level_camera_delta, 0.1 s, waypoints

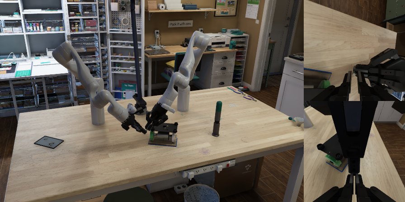R -43 752 1341, 66 71 24, 35 0 -94, 3. L -4 732 1356, -53 82 -21, -77 -57 -29, 14. Camera 891, 0 39 92, 100 -1 0

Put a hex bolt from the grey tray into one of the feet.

R500500500500500500499 L500502500500500500500
